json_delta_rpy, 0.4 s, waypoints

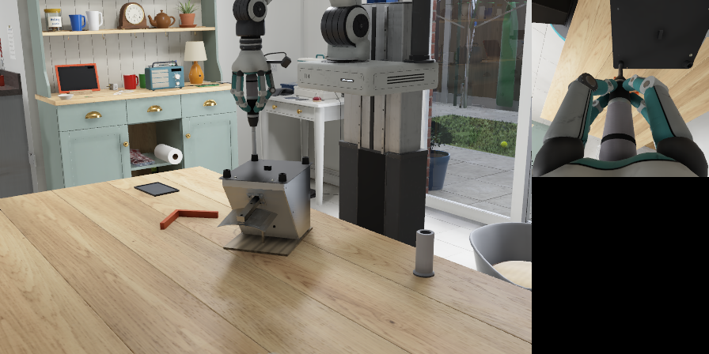R 425 45 340, 0 -1 -100, 95 -32 0, 25, tips 0 -21 146, 19 -7 147, 12 16 146, -12 16 146, -20 -7 147. Base. Camera 1339 1481 571, -54 -81 -24, -83 56 -2

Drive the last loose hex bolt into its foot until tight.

{"arm": {"position": {"x": -1.7, "y": -0.8, "z": 0.2}, "rotation": {"roll": -0.1, "pitch": 0.0, "yaw": 0.0}, "grip": 0.06, "thumb": {"thumb_x": -3.0, "thumb_y": 19.0, "thumb_z": -11.0}, "index": {"index_x": -27.0, "index_y": 7.1, "index_z": -17.0}, "middle": {"middle_x": -13.1, "middle_y": -18.0, "middle_z": -13.1}, "ring": {"ring_x": 15.0, "ring_y": -24.0, "ring_z": -17.0}, "little": {"little_x": 29.9, "little_y": 8.0, "little_z": -20.0}}, "base": {"forward": -0.2, "left": 0.0, "turn_left": 0.0}}
